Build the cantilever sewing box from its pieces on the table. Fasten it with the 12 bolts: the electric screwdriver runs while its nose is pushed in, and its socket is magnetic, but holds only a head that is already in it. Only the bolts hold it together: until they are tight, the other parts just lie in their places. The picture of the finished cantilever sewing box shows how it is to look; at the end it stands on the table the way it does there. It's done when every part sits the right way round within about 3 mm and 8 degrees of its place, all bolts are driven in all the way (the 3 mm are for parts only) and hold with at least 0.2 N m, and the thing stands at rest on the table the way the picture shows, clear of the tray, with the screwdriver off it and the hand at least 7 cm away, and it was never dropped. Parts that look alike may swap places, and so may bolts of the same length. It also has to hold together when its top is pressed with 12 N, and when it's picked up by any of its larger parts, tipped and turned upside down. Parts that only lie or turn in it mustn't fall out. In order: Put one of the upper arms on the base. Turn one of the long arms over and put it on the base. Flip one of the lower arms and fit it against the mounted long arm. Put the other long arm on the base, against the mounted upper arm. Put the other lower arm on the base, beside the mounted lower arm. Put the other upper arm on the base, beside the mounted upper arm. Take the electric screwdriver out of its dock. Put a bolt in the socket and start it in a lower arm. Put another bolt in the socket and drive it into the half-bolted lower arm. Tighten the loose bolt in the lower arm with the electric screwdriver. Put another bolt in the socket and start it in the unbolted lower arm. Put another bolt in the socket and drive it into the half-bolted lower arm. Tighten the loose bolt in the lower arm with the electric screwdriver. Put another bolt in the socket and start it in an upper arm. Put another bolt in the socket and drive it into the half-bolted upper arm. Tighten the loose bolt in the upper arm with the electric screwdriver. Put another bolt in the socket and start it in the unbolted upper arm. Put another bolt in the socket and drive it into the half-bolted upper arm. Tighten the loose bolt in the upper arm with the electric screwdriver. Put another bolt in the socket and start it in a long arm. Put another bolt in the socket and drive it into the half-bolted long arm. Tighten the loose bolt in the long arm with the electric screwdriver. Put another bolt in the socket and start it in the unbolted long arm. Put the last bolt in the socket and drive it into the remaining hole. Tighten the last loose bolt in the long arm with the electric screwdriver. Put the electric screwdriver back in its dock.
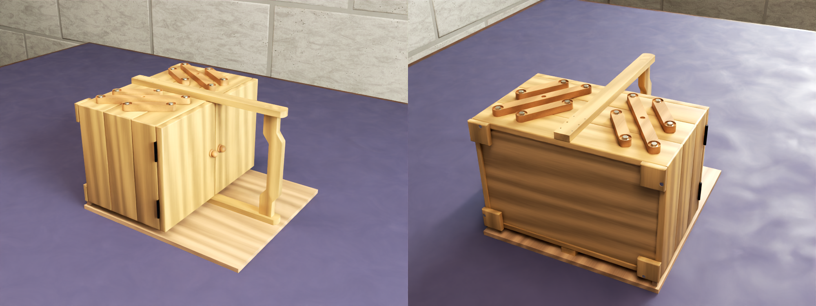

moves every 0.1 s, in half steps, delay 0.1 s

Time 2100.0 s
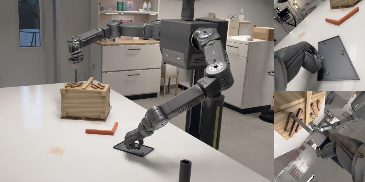C515 R416587698460519410591516463000t513539602i516547604m505528597r489539603l476540591e468551790 L501656585504598522598500481000t515466590i516455591m506462553r492464547l482465543e582575587

Ri501491497
hold
hold
hold
hold
hold
hold
hold
Ri499490496l501498499
hold
hold
hold
hold
hold
Rl500499500
hold
hold
Ri500491497
hold
hold
hold
Ri499490496
hold
hold
Ri500491497
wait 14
Ri500490496
hold
hold
hold
hold
Ri500491497
hold
Lt499496498
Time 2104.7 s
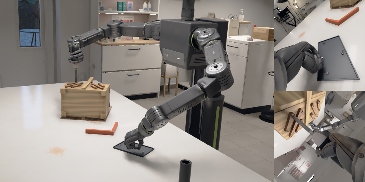C515 R416587698460519410591516463000t513539602i516547604m505528597r489539603l476540591e468551790 L501656585504598522598500481000t515466590i516455591m506462553r492464547l482465543e582575587

hold
hold
hold
hold
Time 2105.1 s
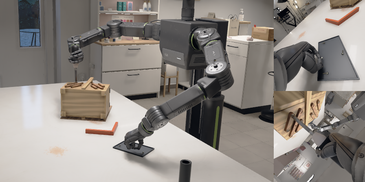C515 R416587698460519410591516463000t513539602i516547604m505528597r489539603l476540591e468551790 L501656585504598522598500481000t514466590i516455591m506462553r492464547l482465543e582575587

hold
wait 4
Lt501496498
hold
hold
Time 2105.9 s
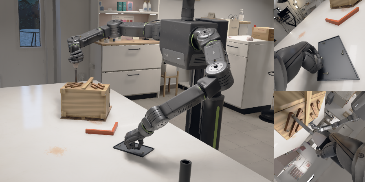C515 R416587698460519410591516463000t513539602i516547604m505528597r489539603l476540591e468551790 L501656585504598522598500481000t514466590i516455591m506462553r492464547l482465543e582575587

hold
hold
hold
hold
hold
hold
hold
hold
hold
Rl500498499
hold
hold
Rl500499500
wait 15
Ri500490496
hold
hold
hold
hold
hold
hold
hold
hold
hold
Ri500491497
hold
hold
hold
hold
hold
Rl501498499
hold
hold
Rl500499500
hold
hold
hold
hold
hold
hold
hold
hold
hold
hold
hold
hold
hold
Lt502496497
hold
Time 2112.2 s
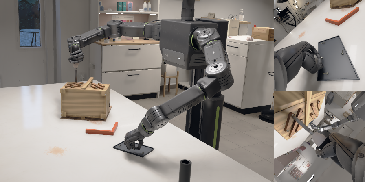C515 R416587698460519410591516463000t513539602i516547604m505528597r489539603l476540591e468551790 L501656585504598522598500481000t515466590i516455591m506462553r492464547l482465543e582575587

hold
Lt501495498
hold
hold
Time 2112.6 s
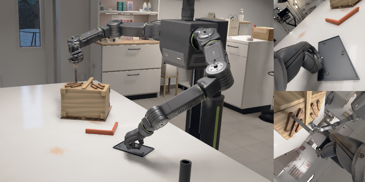C515 R416587698460519410591516463000t513539602i516547604m505528597r489539603l476540591e468551790 L501656585504598522598500481000t515466590i516455591m506462553r492464547l482465543e582575587

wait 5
Rt497511496
hold
hold
hold
hold
Lt500496498
hold
hold
hold
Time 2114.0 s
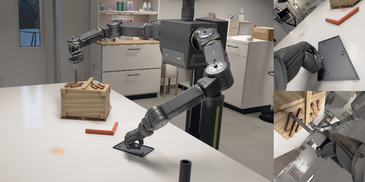C515 R416587698460519410591516463000t513539602i516547604m505528597r489539603l476540591e468551790 L501656585504598522598500481000t515466590i516455591m506462553r492464547l482465543e582575587

hold
hold
hold
hold
hold
hold
hold
hold
Rm500501500
hold
hold
Rt497511495m500499500
hold
hold
hold
hold
Rt497510496
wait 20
Rt498511496
hold
hold
hold
hold
hold
Rm500499499
hold
hold
hold
Lt499495497
hold
hold
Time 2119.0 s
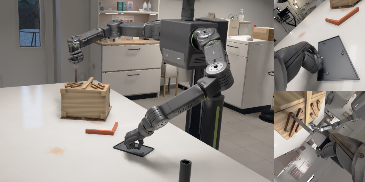C515 R416587698460519410591516463000t513539602i516547604m505528597r489539603l476540591e468551790 L501656585504598522598500481000t515466590i516455591m506462553r492464547l482465543e582575587

hold
hold
hold
hold
hold
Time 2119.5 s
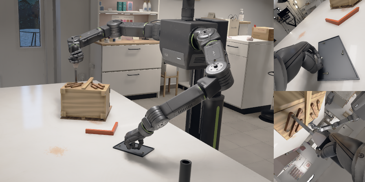C515 R416587698460519410591516463000t513539602i516547604m505528597r489539603l476540591e468551790 L501656585504598522598500481000t514466590i516455591m506462553r492464547l482465543e582575587

hold
hold
hold
Lt501496498
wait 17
Rm501500500
hold
Rt497511496
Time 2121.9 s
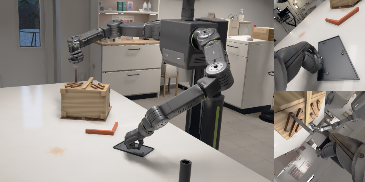C515 R416587698460519410591516463000t513539602i516547604m505528597r489539603l476540591e468551790 L501656585504598522598500481000t515466590i516455591m506462553r492464547l482465543e582575587

Rm500499499
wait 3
Rt497511495
hold
hold
Ri501490496
Rt497510496
hold
Ri499491497l501498499
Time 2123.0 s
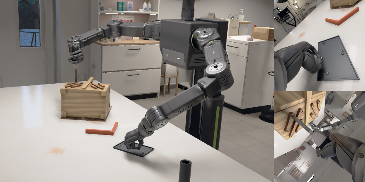C515 R416587698460519410591516463000t513539602i518547604m505528597r489539603l477539591e468551790 L501656585504598522598500481000t515466590i516455591m506462553r492464547l482465543e582575587

Ri499492497
hold
Ri499491497
hold
hold
Rt498510496i499490496
Rl500499500
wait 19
Rm499500500
hold
hold
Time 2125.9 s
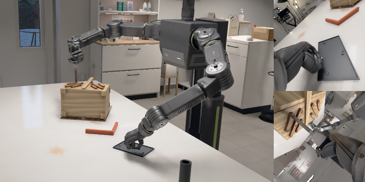C515 R416587698460519410591516463000t513539602i516547604m504528597r489539603l476540591e468551790 L501656585504598522598500481000t515466590i516455591m506462553r492464547l482465543e582575587

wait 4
Rm501500500
hold
Rl500498499
Rm500499500
hold
Rl499499500
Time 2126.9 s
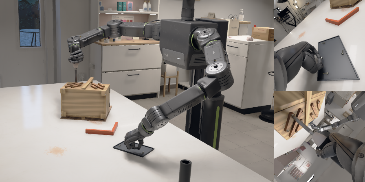C515 R416587698460519410591516463000t513539602i516547604m505528597r489539603l477540591e468551790 L501656585504598522598500481000t515466590i516455591m506462553r492464547l482465543e582575587

Rm500499499
hold
hold
hold
hold
hold
hold
hold
hold
hold
hold
hold
hold
Rl500498499
hold
hold
Rl500499500
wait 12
Ri501491497 Lt502496498
Li501504498
hold
Lt501495498
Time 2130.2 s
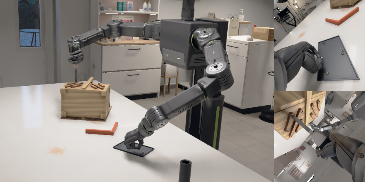C515 R416587698460519410591516463000t513539602i518547604m505528597r489539603l476540591e468551790 L501656585504598522598500481000t515466590i516455591m506462553r492464547l482465543e582575587

hold
hold
hold
hold
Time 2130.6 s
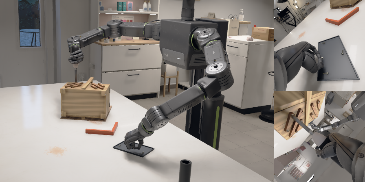C515 R416587698460519410591516463000t513539602i518547604m505528597r489539603l476540591e468551790 L501656585504598522598500481000t516466590i517455591m506462553r492464547l482465543e582575587

Lt500496497
Rm500499499
Rl501498499
hold
Li500504497
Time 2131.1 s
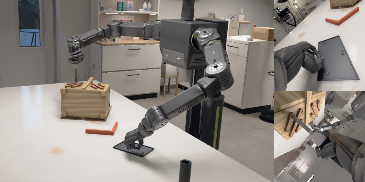C515 R416587698460519410591516463000t513539602i518547604m505528597r489539603l477540591e468551790 L501656585504598522598500481000t515466590i517455591m506462553r492464547l482465543e582575587

hold
hold
Rl500499500
hold
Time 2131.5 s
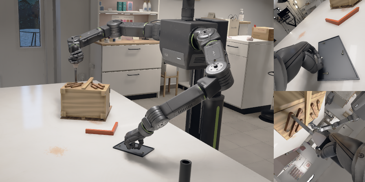C515 R416587698460519410591516463000t514539602i518547604m505528597r489539603l477539590e468551790 L501656585504598522598500481000t515466590i516455591m506462553r492464547l482465543e582575587

Rt499510496
hold
hold
hold
hold
hold
hold
hold
Rl501498499
hold
hold
hold
hold
Ri498490496l500499500
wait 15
Rl500499500
hold
hold
hold
hold
hold
hold
hold
Rt498510496l501498499
hold
hold
hold
Rl500499500
hold
hold
hold
hold
hold
hold
hold
hold
Lt500496498
hold
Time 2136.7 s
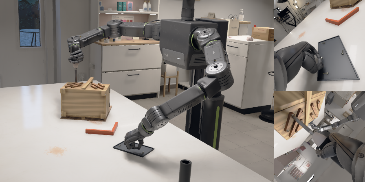C515 R416587698460519410591516463000t513539602i516547604m505528597r489539603l476540591e468551790 L501656585504598522598500481000t515466590i516455591m506462553r492464547l482465543e582575587

hold
hold
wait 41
Lt499496498
hold
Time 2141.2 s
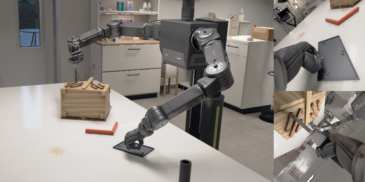C515 R416587698460519410591516463000t513539602i516547604m505528597r489539603l476540591e468551790 L501656585504598522598500481000t515466590i516455591m506462553r492464547l482465543e582575587

Rt497511496
Lt500496498
hold
Ri501491497m500500501
hold
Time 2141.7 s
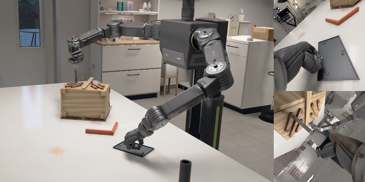C515 R416587698460519410591516463000t513539602i517547604m505528597r489539603l476540591e468551790 L501656585504598522598500481000t514466589i516455591m506462553r492464547l482465543e582575587

Ri500491497m500499500
Rm500499499
hold
Rt498511496
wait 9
Lt501496498
hold
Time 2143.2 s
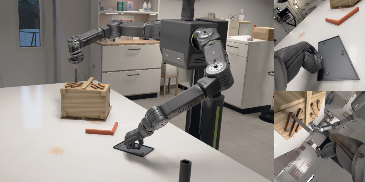C515 R416587698460519410591516463000t513539602i517547604m505528597r489539603l476540591e468551790 L501656585504598522598500481000t514466589i516455591m506462553r492464547l482465543e582575587

Rl501498499
hold
hold
hold
hold
hold
hold
Rl500499500
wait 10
Rl501498499
hold
hold
hold
hold
L501498501500496500500
Rt499511496 L503498500500488500500
Rl500499500 L503498500500480500500
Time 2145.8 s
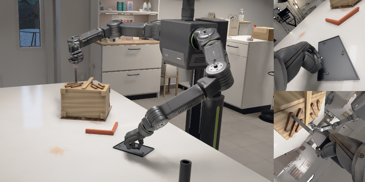C515 R416587698460519410591516463000t513539602i517547604m505528597r489539603l477539591e468551790 L501656585504598522598500482000t514466589i516455591m506462553r492464547l482465543e583575587

L503498500500470500500
L504498502500462500500
L504498502500458500500
L503498500500462503500
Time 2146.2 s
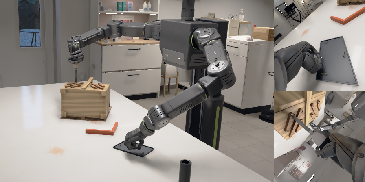C515 R416587698460519410591516463000t513538602i517547604m505528597r489539603l476540591e468551790 L501656585501598522600499499000t514466589i516455591m506462553r492464547l482465543e585572586

L498500510503472503500e490474493
L492502521506478503500e459452489
L498500510501478501500
Rl501498499 L504496499499474499500
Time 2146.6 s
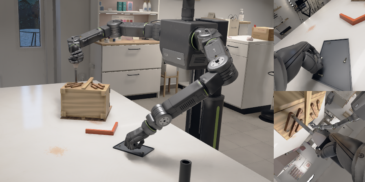C515 R416587698460519410591516463000t513538602i517547604m505528597r489539603l476540591e468552790 L500656587496597524599501515000t514466589i516455591m506462553r492464547l482465543e581565584

L512492486496472498500e429418498
L512494483496470498500e455446502
L512498486497468497500e479476501
Re499502496 L510502493497466497500
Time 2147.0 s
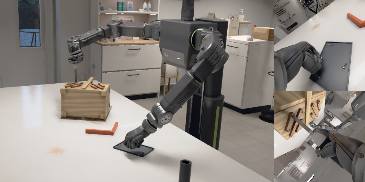C515 R416587698460519410591516463000t513538602i517547604m505528597r489539603l477539591e468551790 L500655586492597522595501531000t514466589i516455591m506462553r492464547l482465543e572554584

Rl500499500 L509502497500470497500e493496501
L506500500500476497500
L504502502500484497500
hold
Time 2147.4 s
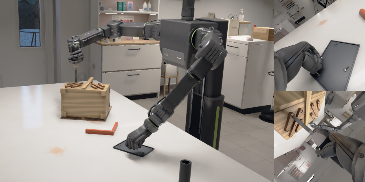C515 R416587698460519410591516463000t513538602i517547604m505528597r489539603l476540591e468552790 L501656585490597520589500546000t514466589i516455591m506462553r492464547l482465543e571553584

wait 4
Rl501498499
hold
hold
hold
Rt498512495l500499500
hold
hold
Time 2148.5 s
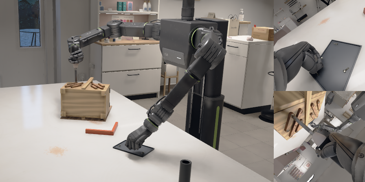C515 R416587698460519410591516463000t513539602i517547604m505528597r489539603l476540591e468552790 L501656585490598519588500548000t514466589i516455591m506462553r492464547l482465543e571553584

Rt498511496
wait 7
R503494500 L501496504
R503492500 L498492507e504502499
R503488500e497494497 L494486514
R506486500l501498499 L490478518
R510484493499504496500 L484470526
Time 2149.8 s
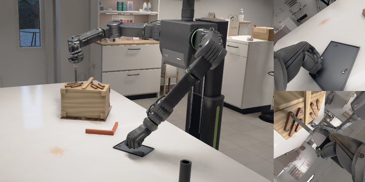C515 R416586698460519410591516463000t513539602i517547604m505528597r489539603l476540591e468551791 L500654586490598519588500548000t514466589i516455591m506462553r492464547l482465543e571552584

R516486488499506490500 L481466535
R525486477498512486500l500499500 L476460542
R532488467498516480500 L473456545e490480501
R541494456495520474500 L473452547
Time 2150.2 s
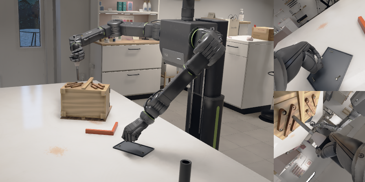C515 R419584695456520412590510457000t513539602i517547604m505528597r489539603l476540591e469550792 L496648592490598519588500548000t514466589i516455591m506462553r492464547l482465543e570549584

R550498448494524470500 L472452549501500501500e489482503
R554504441492526466500 L473454547
R558506437493528463500l501498499 L473456545e491490503
R560508435491530462500 L478462538
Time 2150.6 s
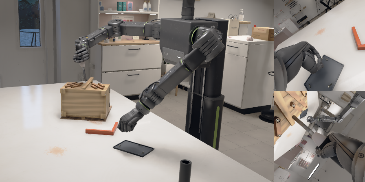C515 R426585685448525418583492445000t513539602i517547604m505528597r489539603l476540591e469551792 L491640600489597520588500548000t514466589i516455591m506462553r492464547l482465543e568546584

R560510435491530462500 L484468532e494498503
R561508434491530462500 L487474524i501505498
R561510434493530460500l500499500 L492482518
R561512434493530460500 Lt501495498e497504500
